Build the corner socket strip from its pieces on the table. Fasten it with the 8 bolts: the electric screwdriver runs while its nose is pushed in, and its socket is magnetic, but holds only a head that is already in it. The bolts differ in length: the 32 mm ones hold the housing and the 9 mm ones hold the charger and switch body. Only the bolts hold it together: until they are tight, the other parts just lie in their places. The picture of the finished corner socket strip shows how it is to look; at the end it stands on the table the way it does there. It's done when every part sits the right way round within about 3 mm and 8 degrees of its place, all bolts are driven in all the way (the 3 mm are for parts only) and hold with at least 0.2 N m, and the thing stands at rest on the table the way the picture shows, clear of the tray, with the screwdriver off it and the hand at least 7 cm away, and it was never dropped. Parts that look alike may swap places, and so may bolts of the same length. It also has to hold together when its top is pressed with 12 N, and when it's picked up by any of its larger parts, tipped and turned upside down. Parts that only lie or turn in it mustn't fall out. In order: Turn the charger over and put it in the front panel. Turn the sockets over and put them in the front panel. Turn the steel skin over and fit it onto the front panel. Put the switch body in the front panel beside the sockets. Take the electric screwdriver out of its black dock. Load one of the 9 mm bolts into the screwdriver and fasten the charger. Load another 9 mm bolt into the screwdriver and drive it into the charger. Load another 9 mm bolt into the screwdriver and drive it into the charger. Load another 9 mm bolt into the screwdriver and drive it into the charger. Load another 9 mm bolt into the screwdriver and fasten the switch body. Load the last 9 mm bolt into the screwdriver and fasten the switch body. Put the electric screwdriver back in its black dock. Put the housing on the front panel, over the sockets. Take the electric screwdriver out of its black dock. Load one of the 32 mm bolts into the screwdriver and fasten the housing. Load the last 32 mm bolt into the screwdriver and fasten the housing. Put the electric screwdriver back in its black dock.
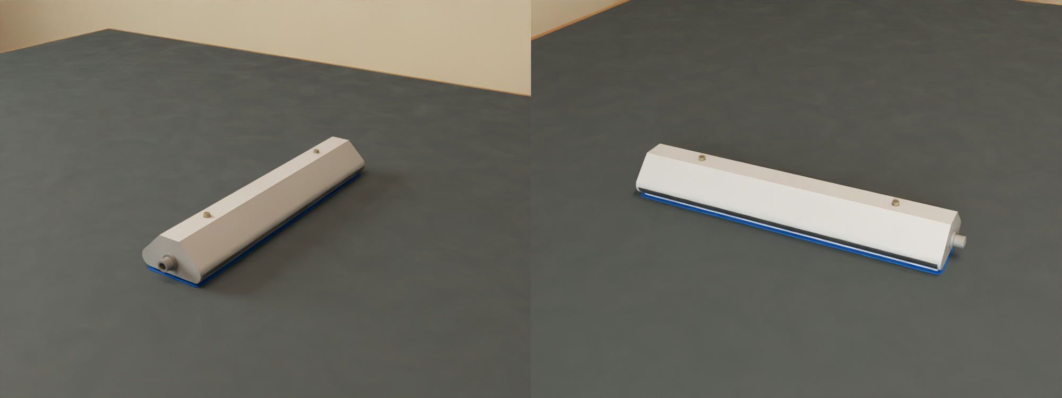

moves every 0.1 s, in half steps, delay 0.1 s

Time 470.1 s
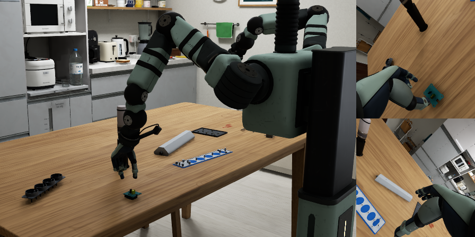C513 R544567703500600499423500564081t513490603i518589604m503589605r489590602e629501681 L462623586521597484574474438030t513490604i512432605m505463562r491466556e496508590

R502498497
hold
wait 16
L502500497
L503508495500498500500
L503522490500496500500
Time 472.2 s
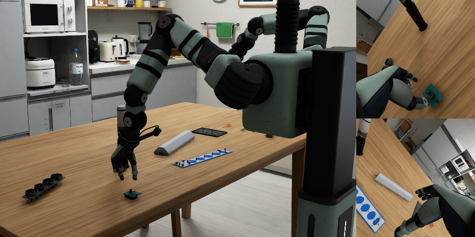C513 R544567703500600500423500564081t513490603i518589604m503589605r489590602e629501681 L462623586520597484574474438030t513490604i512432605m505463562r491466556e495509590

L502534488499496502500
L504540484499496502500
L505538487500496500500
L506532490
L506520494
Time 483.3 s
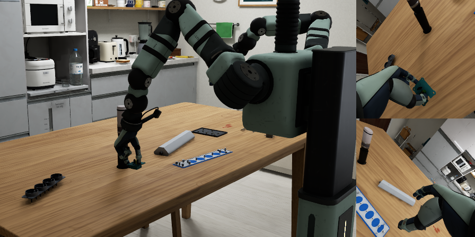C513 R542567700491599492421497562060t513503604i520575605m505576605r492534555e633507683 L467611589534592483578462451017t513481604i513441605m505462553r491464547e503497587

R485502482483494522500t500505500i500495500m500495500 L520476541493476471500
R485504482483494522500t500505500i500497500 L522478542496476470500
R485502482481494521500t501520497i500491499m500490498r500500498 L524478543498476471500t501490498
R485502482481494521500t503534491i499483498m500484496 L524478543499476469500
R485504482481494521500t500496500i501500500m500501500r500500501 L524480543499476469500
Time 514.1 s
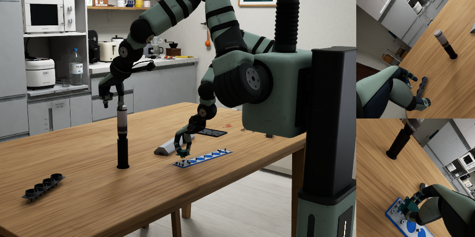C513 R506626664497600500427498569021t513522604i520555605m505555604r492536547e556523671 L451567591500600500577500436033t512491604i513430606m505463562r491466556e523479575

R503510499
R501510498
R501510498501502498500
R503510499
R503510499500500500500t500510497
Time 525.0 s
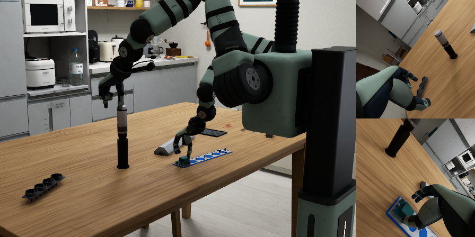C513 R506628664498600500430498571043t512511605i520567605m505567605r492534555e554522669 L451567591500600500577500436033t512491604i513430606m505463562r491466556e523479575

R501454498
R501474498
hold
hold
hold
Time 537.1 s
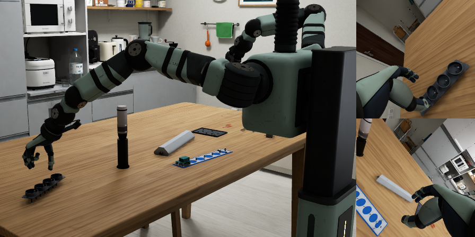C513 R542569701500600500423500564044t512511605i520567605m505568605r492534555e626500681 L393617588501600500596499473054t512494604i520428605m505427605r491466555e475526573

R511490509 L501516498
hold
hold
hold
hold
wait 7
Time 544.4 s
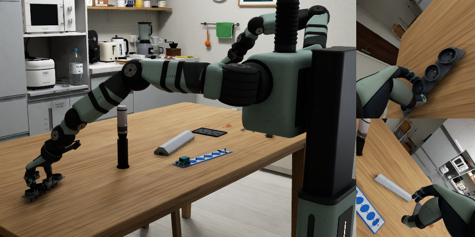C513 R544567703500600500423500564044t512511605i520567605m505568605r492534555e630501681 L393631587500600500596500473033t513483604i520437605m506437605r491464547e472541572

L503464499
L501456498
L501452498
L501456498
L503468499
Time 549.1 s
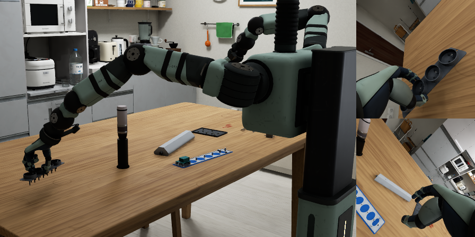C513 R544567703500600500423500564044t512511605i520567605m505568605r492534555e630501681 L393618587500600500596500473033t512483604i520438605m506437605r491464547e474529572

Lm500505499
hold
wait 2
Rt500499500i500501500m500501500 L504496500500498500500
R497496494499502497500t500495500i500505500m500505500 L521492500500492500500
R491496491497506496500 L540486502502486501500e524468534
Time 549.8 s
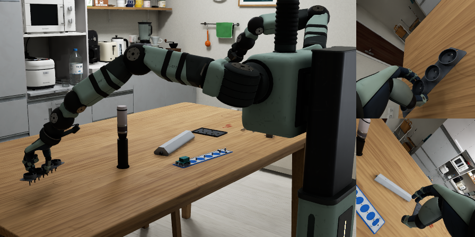C513 R544567703500600500423500564044t512511605i520567605m505568605r492534555e630501681 L393618587500600500597500474033t513483604i520438605m506437605r491464547e474529572

R489500487493510496500i500504500e465486501 L564480504500476500500
R487504486490514494500 L582474505500470500500
R484508484486518492500 L595470507500466500500
R482508483487520490500 L601468508500464500500
R481512480484520491500 L602470507498462499500
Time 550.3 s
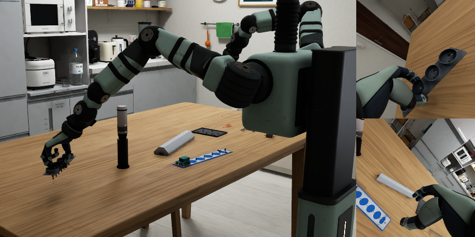C513 R541568700505600492430509571053t512507605i520572606m505572605r492534555e621496680 L410613589500600501600501496033t513483604i520438605m506437605r491464547e485515584

R481512480484520491500 L602470507498462499500
R482514483483522493500 L602470507500462500500i499505499e564450517
R485514482483522493500 L601468508501462498500t502489498e547446494
R484514480485522494500 L597470511499462497500e533452482
R483512481485522494500 L592472512499464497500e522460480
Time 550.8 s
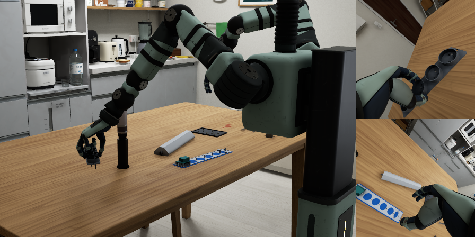C513 R536572695510597476447525581053t512507605i520572606m505572605r492534555e608493679 L437605591499600500595501530033t513483604i520438605m506437605r491464547e503501591

R483514481482522495500 L578478516505472491500t501489498
R483512481481520496500 L562484521512482484500
R483514481483520497500 L548494525518490476500t500489498
R483514481483522497500 L541496525522496473500
R482514479483522497500 L535498527526498471500
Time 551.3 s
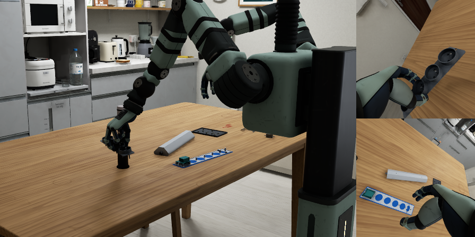C513 R531575690508591460464540584053t512507605i520572606m505572605r492534555e599495679 L456600597509599508586488549033t513483604i520437605m506438605r491464547e507491584

R482512479483520497500 L534500529526498471500
R484514480482520499500 L533502530526496471500
R485514482481522501500 L533502530525498473500
R485514482481522501500 L533502530525498473500
R485514482483522502500 L533500530526498471500
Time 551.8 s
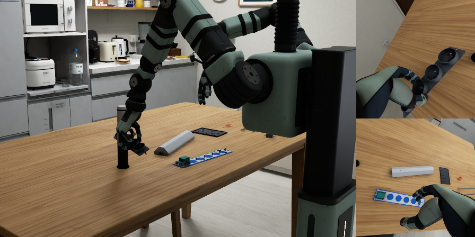C513 R526579684500583444482555582053t512507605i520572606m505572605r492534555e593498681 L466600606533589530578456545033t513483604i520437605m506438605r491464547e499488572

R487516481483522502500 L534500529526498471500
R487514481482522504500 L534500529525498473500
R487514481482522504500 L536502529525496473500
R486514483484522505500 L536504529525496473500
R486514481483520506500 L533504530525498473500
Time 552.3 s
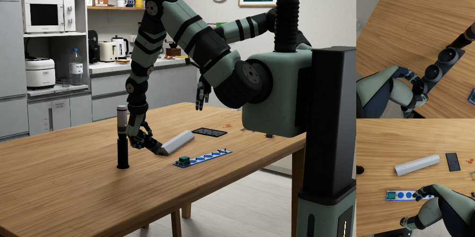C513 R522583679486573433497568574053t512507605i520572606m505572605r492534555e592504685 L475600615553569549562429533033t513482604i520437605m506438605r491464547e489492562

R486512481483520506500 L533502530526498474500
R486512481483522506500 L533502530527498472500
R487514481483522506500 L536504529527498472500
R487514479484522507500 L535504531526496474500
R487514479484522507500 L537502532526496474500
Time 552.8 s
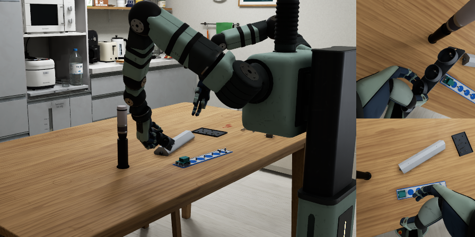C513 R517586674469560426506579562053t512507605i520572606m505572605r492534555e594511689 L484601624566540564541410515033t513482604i520437605m506438605r491464547e479502554

R486514481483522509500 L537504532526498474500
R487514479485520510500 L537504532526498474500
R484514480486520513500 L537504532526496474500
R487514479484522512500 L538502530526496474500t500490498
R488512480485522510500 L538502530528498474500
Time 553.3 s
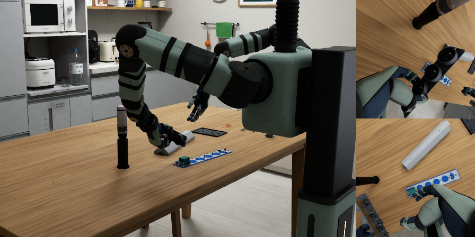C513 R512590669450546427510587548053t512507605i520572606m505572605r492534555e598518692 L494601633570507571517402493033t513482604i520437605m506438605r491464547e471517551

R487512479488520509500 L535502531527498476500
R481514476492514509500e496530507 L533504530524496477500
R480514475494508506500 L531504527522496478500
R481512476 L523504520519498483500
R484508480 L518502513513500489500
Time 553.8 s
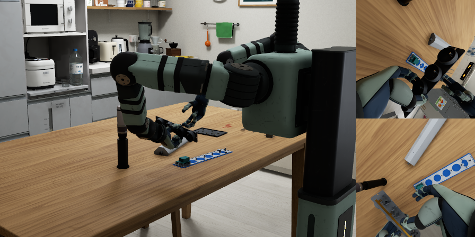C513 R507593663436534431510592537053t512507605i520572606m505572605r492534555e598525695 L503601642566476571496404471033t513482604i520437605m506438605r491464547e467536553

R492504486 L510500506507500495500
hold
hold
hold
hold
hold
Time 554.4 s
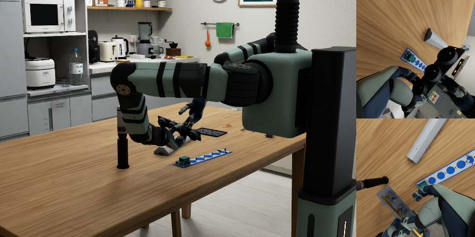C513 R504595661436534431510592537053t512507605i520572606m505572605r492534555e595526694 L505601644564468569491407464033t513482604i520437605m506438605r491464547e467541554

hold
hold
hold
hold
hold
hold
hold
hold
hold
hold
hold
hold
hold
hold
hold
hold
hold
Lt500490498
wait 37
R495502493
R485508482501500498500
R477514476502498497500
R476514473
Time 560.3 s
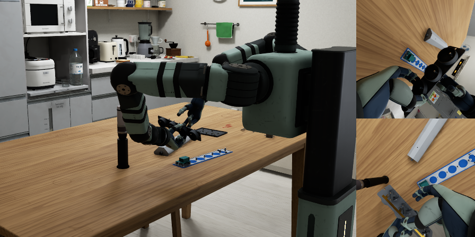C513 R502596659436535431510592537053t512507605i520572606m505572605r492534555e593526694 L505601644564468569492407465033t513482604i520437605m506438605r491464547e467541554

R476512473501498498500
R480510475
R486506483
hold
hold
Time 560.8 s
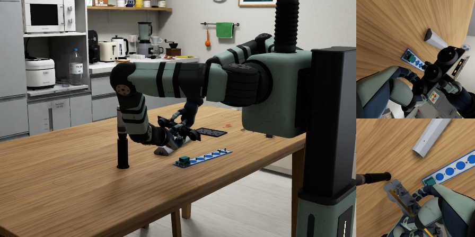C513 R497599653438536431511592538053t512507605i520572606m505572605r492534555e585527692 L505601644564468569491407465033t513482604i520437605m506438605r491464547e467541554

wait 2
Rt500501500m500499500
Rt500504500i500497500m500496500
Rt500508500i500493500m500492500
Rt500510500i500490500m500490500
Rt500510500i500489500m500490500
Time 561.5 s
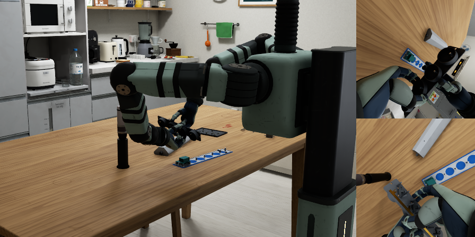C513 R497599653438536431511592538044t512511605i520568606m505567605r492534555e584527692 L505601644564468569492407465033t513482604i520437605m506438605r491464547e467541554

Rt501504500i500499500m500498500
Rt501507499i500500499m500499499r500500498
Rt501512497i499498499m500497498
Ri499496499m500495498r500500497
Rt500513497i499492499m500491498
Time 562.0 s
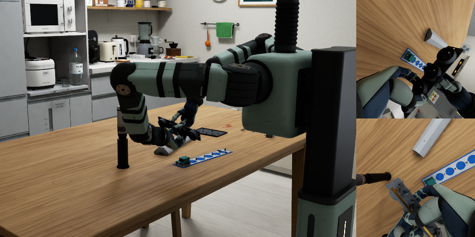C513 R497599653438536431511592538034t513517604i520564605m505563605r492534554e584527692 L505601644564468570491407465033t513482604i520437605m506438605r491464547e467541554

Rr500500498
Ri500493499r500500498
Ri500494499m500493498r500500498
Rt500514497r500500498
Rr500500498 Lt499490498
Rr500501498
Lt499491499i499505500m500504499
Rr500501499 Lt500496500i500502500m500502500
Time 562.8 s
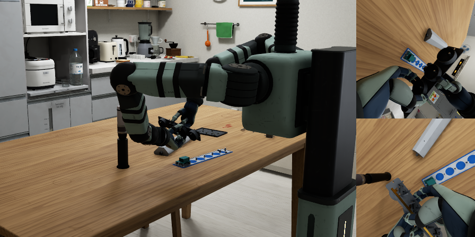C513 R497599653438536431511592538032t513517604i520562605m505562605r492534549e584527692 L505601644564468569491407465033t513482604i520437605m506437605r491464547e467541554

Rr500501499 Lt500501500i500500499m500499500
Li500499500
Rr500501499 Lt500501500
Lt500501500i500499500m500499500
Lt500502500i500498500m500498500
Lt500504500i500495500m500495500
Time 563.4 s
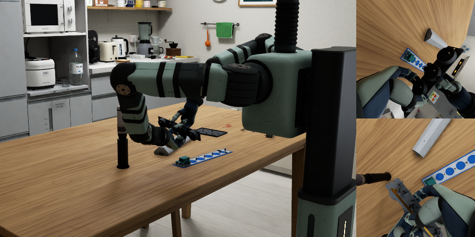C513 R497599653438536431511592538032t512517604i520562605m505562605r492536547e584527692 L505601644564468569492407465036t513484604i520435605m506436605r491464547e467541554

Li500497500
Lm500498500
Lt500502500i500501500m500501500r500501504
Rt502513497 Lt500505500i500498500m500498500
Lt500507500i500495500m500495500r500501504
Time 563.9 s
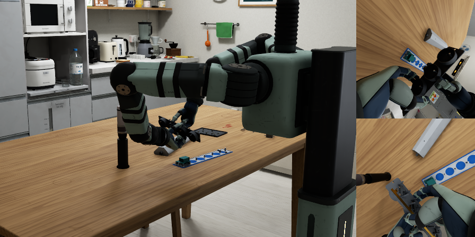C513 R497599653438536431511592538032t512517604i520562605m505562605r492536547e584527692 L505601644564468569492407464044t513488604i520431605m506432605r491464547e467541554

Lr500501504
Lr500501504
Lr500501504
hold
hold
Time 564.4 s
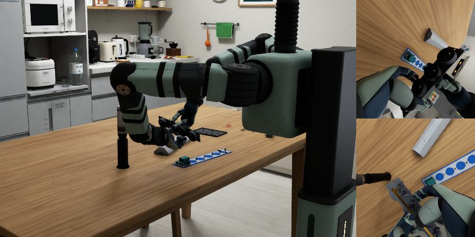C513 R497599653438536431511592538032t512517604i520562605m505562605r492536547e584527692 L505601644564468569492407465055t513494605i520427605m506427605r491466554e467541554

hold
hold
hold
hold
Rt501513498
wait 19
Rt502514497
hold
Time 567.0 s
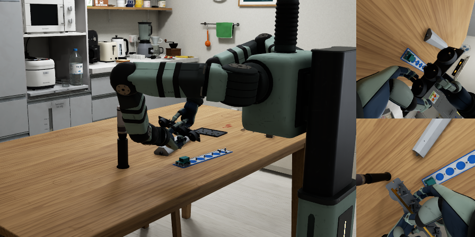C513 R497599653438536431511592538032t512517604i520562605m505562605r492536547e584527692 L505601644564468569492407465055t513494604i520427605m506427605r491466555e467541554

hold
hold
hold
hold
hold
Rt501513497
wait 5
R503498499 L500500496
R509496505 L488504484
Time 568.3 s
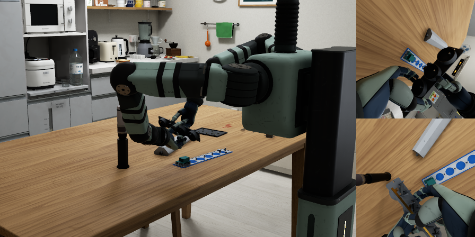C513 R497599653438536431511592538032t513517604i520562605m505562605r492536547e584527692 L505601644564468569492407465055t513494604i520427605m506427605r491466555e467541554

R516494512 L475506467
R520496518503496499500 L460500448497502501500
R520498518505492496500t500513497 L450488433495504504500
R515502513508488493500 L446474424494506506500
R512504511511486492500 L447466420494506506500
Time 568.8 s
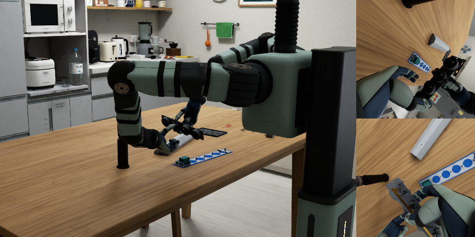C513 R500599657440538430511591540032t513517604i520562605m505562605r492536547e588526692 L497601634565470569492406466055t513494604i520427605m506427605r491466555e466538546

R510506510512484491500 L447460420494508506500
R511508513512484491500 L447454422493508508500
R511508513514482492500 L450452421493508508500
R512508511514482492500t502513497 L453452421493508508500
R513510510514482492500 L454452419493508508500
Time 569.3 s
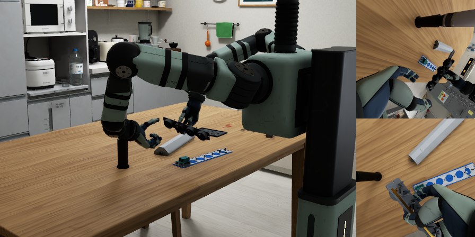C513 R503601660454550427511585551032t512517604i520562605m505562605r492536547e584522690 L482591613571478567496404472055t513494604i520427605m506427605r491466555e470525527

R510510510513482493500 L453452421493508508500
R512510511515482494500 L450452421493508508500
R512510511515484494500 L450452421493508508500
R511512509515484494500 L450450421493508508500
R511512509515484494500 L449452423495508509500
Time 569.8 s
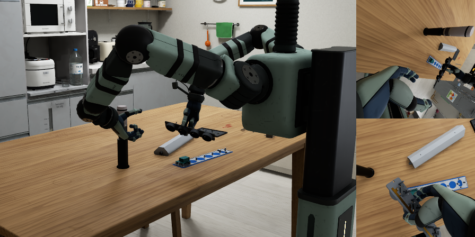C513 R506604663469562428507577563032t513517604i520562605m505562605r492536547e579519687 L469579591576487563501402479056t513494604i520427605m506427605r491466555e477515515

R510512510515482494500 L450454426494510510500
R509510509516482495500t500513497 L457456434490512513500
R509512509516482495500 L470466460487516518500
R510514510515482497500 L485478487485522523500
R512514511515484497500e485502494 L494488506485524526500
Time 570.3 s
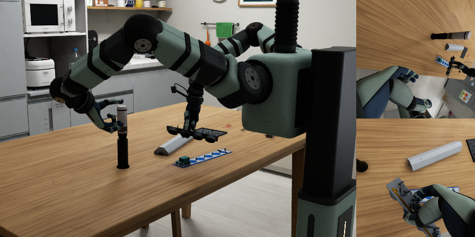C513 R509608665482572433500568573032t513517604i520562605m505562605r492536547e574516683 L458569574582498558509402484056t513494604i520427605m506427605r491466555e482508513

R512512511515484497500 L498492515484522528500
R511512509514482499500 L500494516486520529500
R512514507516482500500 L498494515489522528500
R510512506516482500500 L498494515489522528500
R510512506516482500500t502513497 L498494515489522528500
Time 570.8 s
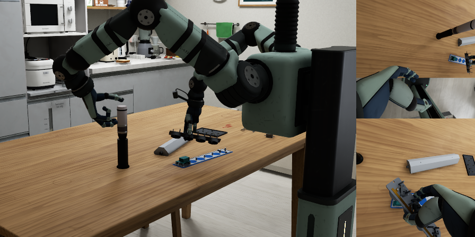C513 R511612669494581442489558581032t512517604i520562605m505562605r492536547e571516681 L456568576589526539530405494056t513494604i520427605m506427605r491466555e484495530

R511512509516484500500 L500494516491522529500
R513514510516484500500 L500494516492522530500
R513512510515482502500t501513498 L501494514494520531500
R514512508515482502500 L501496514495520529500
R514512508515484502500 L501496514497522530500
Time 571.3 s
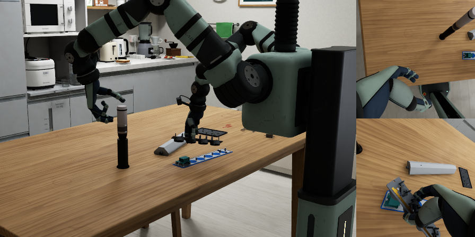C513 R514617671503589455474544586032t513517604i520562605m505562605r492536547e569515679 L454567579583554516555417493056t513494604i520427605m506427605r491466555e491487546

R512512507515484502500 L502496517497522530500
R513512510516482504500 L501494514498520531500e541486553
R513512510516482504500 L501494514498520531500
R513512510516482504500 L502494513501522531500
R512510507516482504500 L502496513501522531500
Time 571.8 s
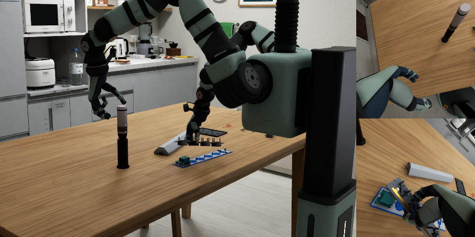C513 R517620674507595469459531586032t513517604i520562605m505562605r492536547e568515679 L453567583566575500574435482056t513494604i520427605m506427605r491466555e503481560

R514512508515484506500 L503496511504522530500
R515512511515484506500 L503496511506520531500
R516510509513482505500 L503496511506520531500
R514508508515482506500 L501496510506522531500
R513508510514482508500 L501498510507522529500
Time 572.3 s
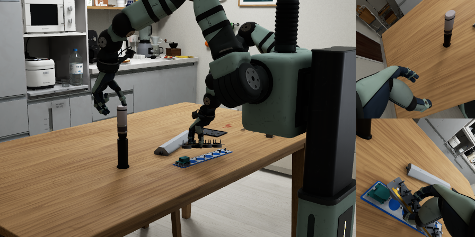C513 R520624678506598483445517582032t513517604i520562605m505562605r492536547e568516679 L453567586542590492583458465056t513494604i520427605m506427605r491466555e514478567

R514510508514484508500 L501498510509522528500
R512510507512484507500t500513497 L503498511511520529500
R512512507512486507500 L501498510512520527500
R510512506509488508500 L501498510511520525500
R508512502506490506500 L501498507511518522500
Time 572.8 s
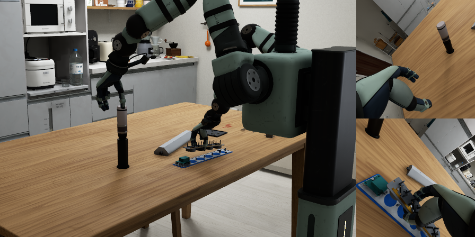C513 R523627681500600496432503574032t513517604i520562605m505562605r492536547e570518682 L452567589515599494582484446056t513494604i520427605m506427605r491466555e521476569

R503512502505494503500 L502498505509514517500
R503512502503496502500 L501500503507510513500
R501508498 L502500501505504507500
hold
hold
